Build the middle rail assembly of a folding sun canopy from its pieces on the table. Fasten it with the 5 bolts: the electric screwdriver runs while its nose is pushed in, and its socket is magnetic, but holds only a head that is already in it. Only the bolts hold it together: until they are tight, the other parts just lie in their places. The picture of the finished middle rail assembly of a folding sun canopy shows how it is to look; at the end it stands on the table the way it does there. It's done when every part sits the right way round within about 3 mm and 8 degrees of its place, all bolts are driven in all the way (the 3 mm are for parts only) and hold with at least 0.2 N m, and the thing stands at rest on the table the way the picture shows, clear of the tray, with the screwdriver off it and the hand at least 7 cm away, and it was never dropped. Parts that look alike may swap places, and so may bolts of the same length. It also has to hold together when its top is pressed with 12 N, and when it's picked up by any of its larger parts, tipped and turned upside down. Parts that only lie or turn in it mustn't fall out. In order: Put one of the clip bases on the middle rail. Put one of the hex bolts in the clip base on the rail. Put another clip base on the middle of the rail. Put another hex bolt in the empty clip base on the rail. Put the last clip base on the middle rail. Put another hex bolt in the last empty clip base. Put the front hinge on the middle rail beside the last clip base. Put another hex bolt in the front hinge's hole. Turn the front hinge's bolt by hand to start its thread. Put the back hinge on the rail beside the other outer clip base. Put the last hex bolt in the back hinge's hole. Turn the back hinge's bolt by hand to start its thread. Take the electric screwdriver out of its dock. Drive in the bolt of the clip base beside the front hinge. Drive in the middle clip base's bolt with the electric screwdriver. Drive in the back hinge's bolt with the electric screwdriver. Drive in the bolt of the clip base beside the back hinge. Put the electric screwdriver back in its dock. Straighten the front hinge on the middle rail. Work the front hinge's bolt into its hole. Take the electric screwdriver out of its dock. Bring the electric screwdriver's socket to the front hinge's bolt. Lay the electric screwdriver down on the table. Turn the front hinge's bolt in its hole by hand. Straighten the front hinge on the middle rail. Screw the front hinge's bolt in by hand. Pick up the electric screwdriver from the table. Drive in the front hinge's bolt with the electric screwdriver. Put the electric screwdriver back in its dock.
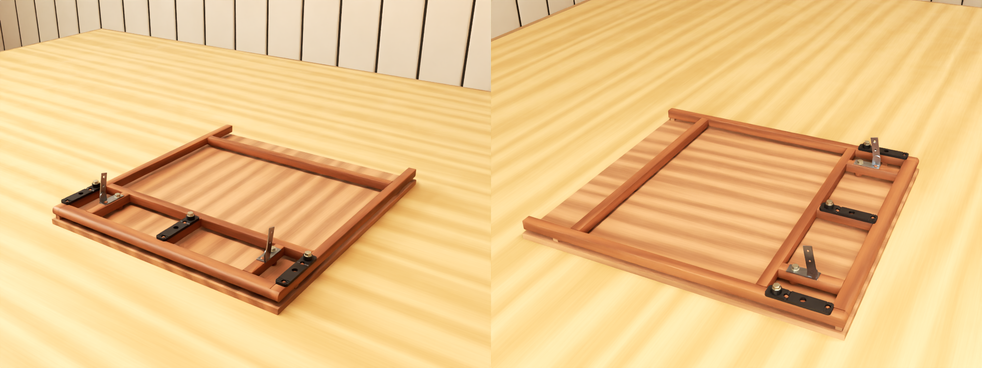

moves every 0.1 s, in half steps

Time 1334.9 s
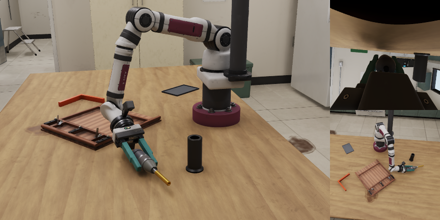C519 R488617476545535418588500548036

R500510502
R500512502
R500512500
R500510500
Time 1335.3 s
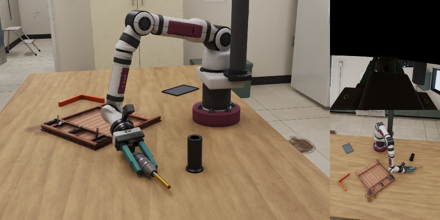C519 R488620477545535418588500548036

R500508500
R500506500
R500506500
R500498500
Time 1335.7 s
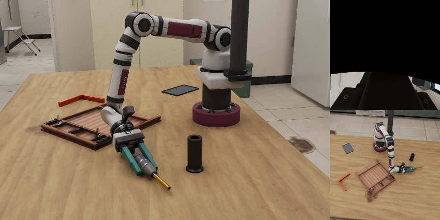C519 R488620477545535417588500548036

hold
hold
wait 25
R498500500
hold
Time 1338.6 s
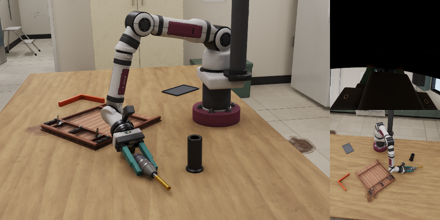C519 R488620476545535418588500548036

hold
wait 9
R500502500
hold
hold
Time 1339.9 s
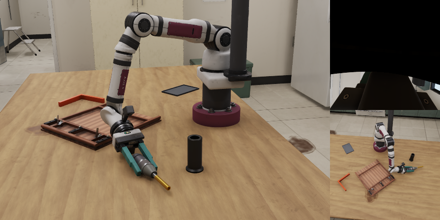C519 R488620476545534418588500548036

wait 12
R500504500502500500514
R500504500502500500510
hold
hold
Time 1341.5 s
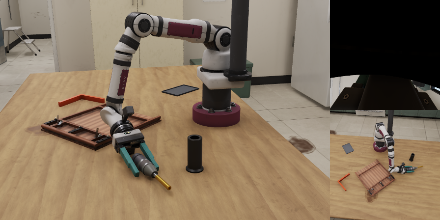C519 R488621476545535418588500548046

R500500500
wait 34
R500500500500500500508
R500496500
R500492500
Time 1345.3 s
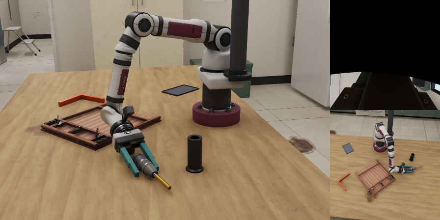C519 R488621476545535418588500548049

R500484500
R500476500
R502470500
R503466497502500500500
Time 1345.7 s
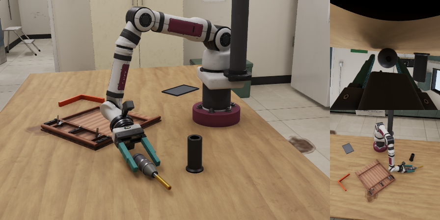C519 R488616477544535418588500548054

R507468489507500504500
R511474478513500507480
R520484468520498511500
R526492459528498513500
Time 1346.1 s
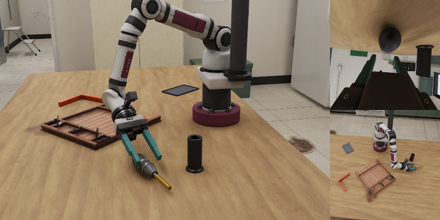C519 R490611472543545422588500548041

R527496455531500515500
R527500455531500517500
R521506460527500516500
R515510469522500513500
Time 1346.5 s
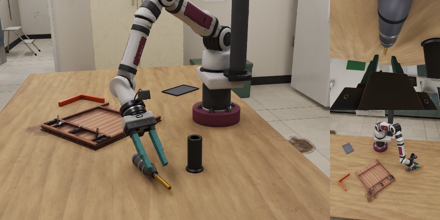C519 R495611463537565434588499548034

R511516480514500509500
R507520489
R503518497502500502500
R500512500
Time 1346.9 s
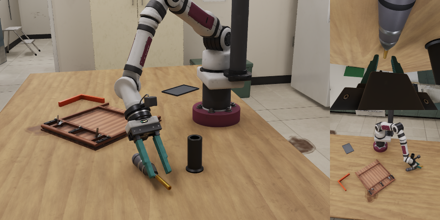C519 R497615460534571438588500548034

hold
hold
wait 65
R500500500500500500488
R500502500
